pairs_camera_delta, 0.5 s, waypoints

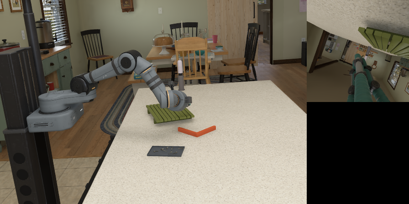R 178 2 1874, 41 5 91, -42 90 14, 5. Base. Camera 631, -8 -96 -27

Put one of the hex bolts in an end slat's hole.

position x=+26 y=+5 z=+49 rotation rx=+0.0 ry=+1.5 rz=-24.5 grip=-5 | base forward=+0 left=+0 turn_left=+0.0
